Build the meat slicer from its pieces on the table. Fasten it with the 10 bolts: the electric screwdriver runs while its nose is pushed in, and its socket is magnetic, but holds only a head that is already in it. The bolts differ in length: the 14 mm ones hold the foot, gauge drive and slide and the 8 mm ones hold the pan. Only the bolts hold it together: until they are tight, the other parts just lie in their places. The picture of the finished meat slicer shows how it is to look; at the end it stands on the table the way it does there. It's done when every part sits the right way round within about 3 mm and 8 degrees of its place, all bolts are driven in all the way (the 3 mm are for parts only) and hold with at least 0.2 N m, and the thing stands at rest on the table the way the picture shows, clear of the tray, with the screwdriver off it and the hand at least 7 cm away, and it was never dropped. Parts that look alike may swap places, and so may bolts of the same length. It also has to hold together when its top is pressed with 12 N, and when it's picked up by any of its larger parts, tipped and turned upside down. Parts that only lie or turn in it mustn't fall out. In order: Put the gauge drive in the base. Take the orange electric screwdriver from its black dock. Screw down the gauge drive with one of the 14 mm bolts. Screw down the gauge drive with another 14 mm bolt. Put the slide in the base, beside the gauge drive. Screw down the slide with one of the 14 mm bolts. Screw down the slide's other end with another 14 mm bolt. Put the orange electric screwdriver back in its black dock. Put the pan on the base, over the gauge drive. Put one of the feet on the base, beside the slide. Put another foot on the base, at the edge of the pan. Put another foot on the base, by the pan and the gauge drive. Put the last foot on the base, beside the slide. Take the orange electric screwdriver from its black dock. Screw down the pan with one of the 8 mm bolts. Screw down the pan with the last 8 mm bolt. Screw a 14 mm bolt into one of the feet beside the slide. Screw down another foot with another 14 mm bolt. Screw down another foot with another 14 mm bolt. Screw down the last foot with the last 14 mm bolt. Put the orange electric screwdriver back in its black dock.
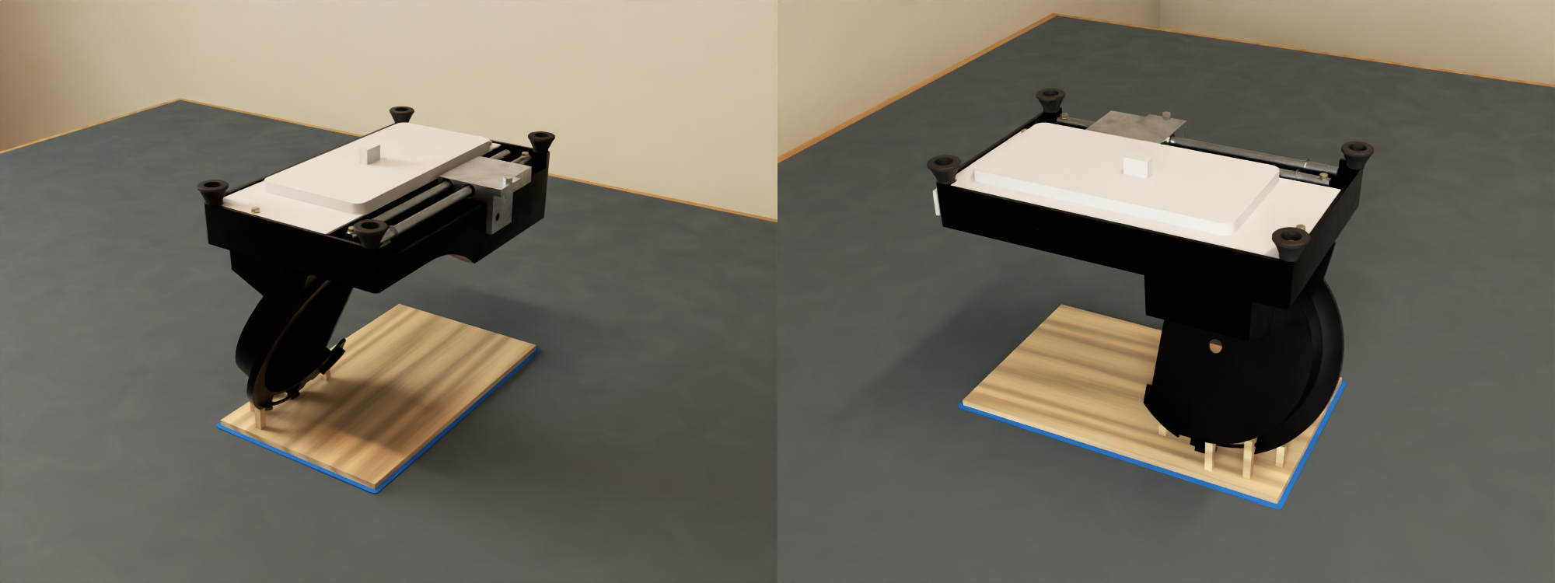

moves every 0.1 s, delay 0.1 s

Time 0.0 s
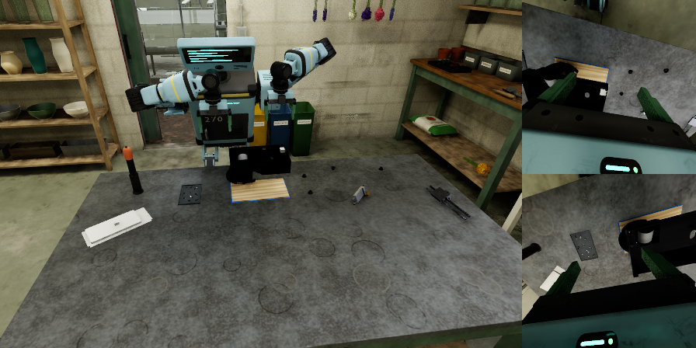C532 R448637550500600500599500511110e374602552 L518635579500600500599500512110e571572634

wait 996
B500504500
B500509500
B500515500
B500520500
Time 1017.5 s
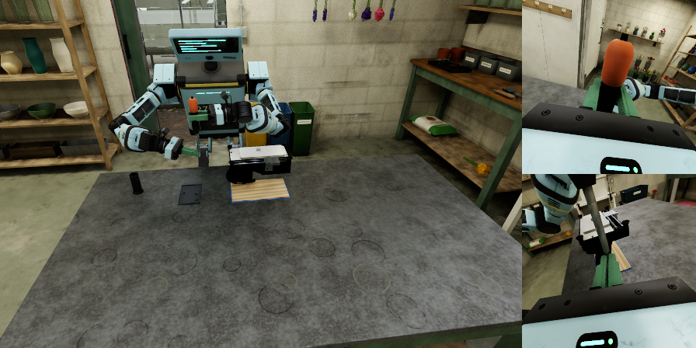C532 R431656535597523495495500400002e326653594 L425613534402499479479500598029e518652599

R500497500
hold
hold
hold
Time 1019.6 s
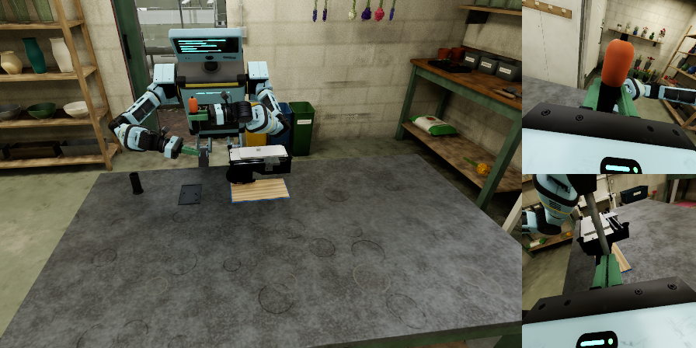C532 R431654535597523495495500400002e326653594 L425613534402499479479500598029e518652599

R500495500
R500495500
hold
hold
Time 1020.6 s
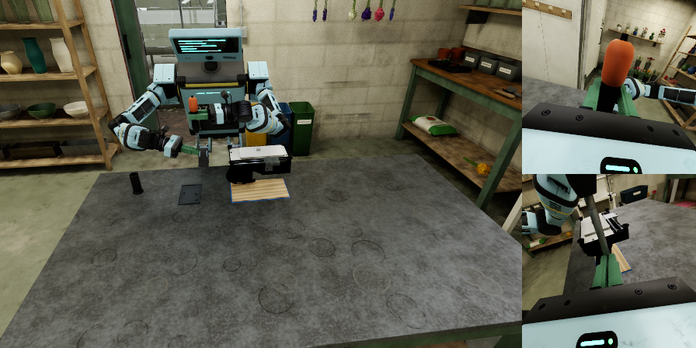C532 R431653535597523495494500400002e326652594 L425612534402499479479500598029e518652599

hold
hold
R499497500
hold
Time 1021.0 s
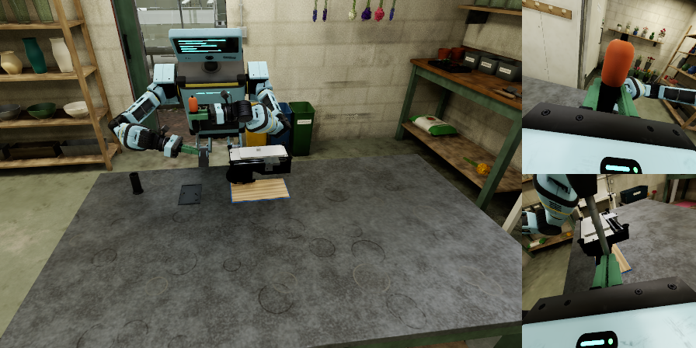C532 R431653535597523495495500400002e326652594 L425612534402499479479500598029e518652599

hold
hold
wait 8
R500500500
R501503500500500500514
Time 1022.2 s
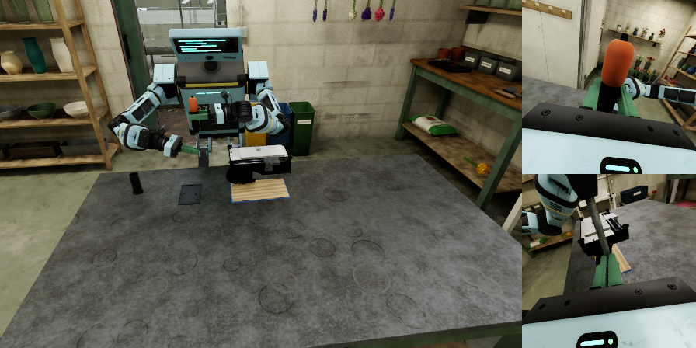C532 R431653535597523495495500400002e326652594 L425612534402499479479500598029e518652599

R501504500500500500510
R500503501
R500503501
R499503500
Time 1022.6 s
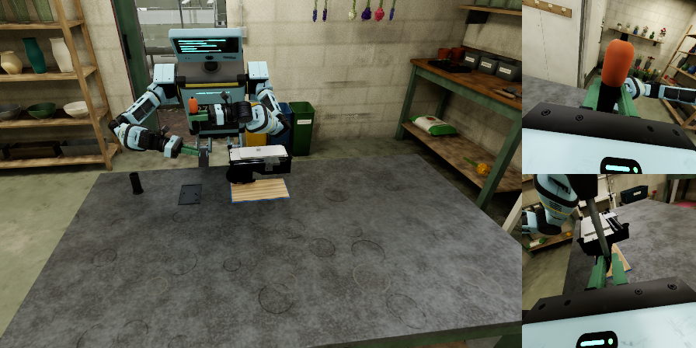C532 R431654535597523495495500400012e326652594 L425613534402500479479500598029e518652599

R497504500
R495505501
R493505501
R491505500
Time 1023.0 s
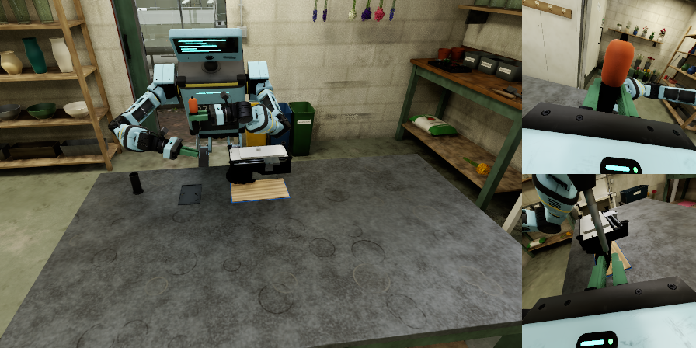C532 R429656535597523495495500400012e325653595 L425613534402499479479500598029e518652599

R490504500
R492503500
R496502500
hold
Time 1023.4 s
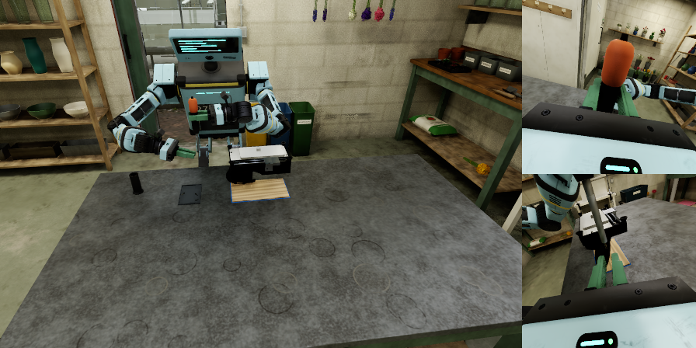C532 R426657535597523495495500400012e324654597 L425613534402499479479500598029e518652599

hold
hold
hold
hold
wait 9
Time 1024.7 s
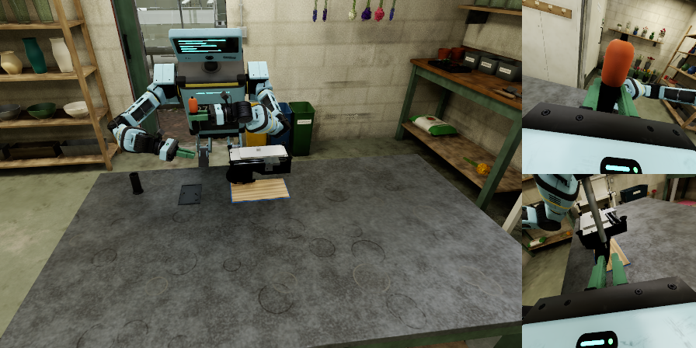C532 R426658535597523495495500400012e324654597 L425613534402499479479500598029e518652599

hold
hold
hold
hold
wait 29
